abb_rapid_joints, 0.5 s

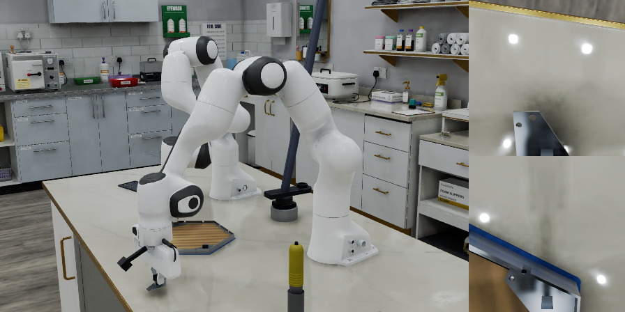R joints 12 20 19 150 -31 13 -89, 389 -106 40, 1 -1 -100, -50 -87 0, 14. L joints 16 31 -12 124 16 25 0, 614 331 43, 0 0 -100, 14 -99 0, 7. Camera 1062 1659 707, -45 -86 -23, -89 46 -2
T_ROB_R: MoveAbsJ [12.5,19.7,18.9,150.0,-30.9,12.9,-89.1], vmax, fine, tool0;
T_ROB_R: g_MoveTo 13.6;
T_ROB_L: MoveAbsJ [16.5,31.3,-12.2,124.4,15.5,25.5,0.1], vmax, fine, tool0;
T_ROB_L: g_MoveTo 6.6;

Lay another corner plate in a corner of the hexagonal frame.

T_ROB_R: MoveAbsJ [1.9,10.8,26.4,153.1,-12.9,16.9,-87.8], vmax, fine, tool0;
T_ROB_L: MoveAbsJ [19.5,25.4,-4.8,131.9,5.0,22.9,-19.5], vmax, fine, tool0;
T_ROB_L: g_MoveTo 0.0;
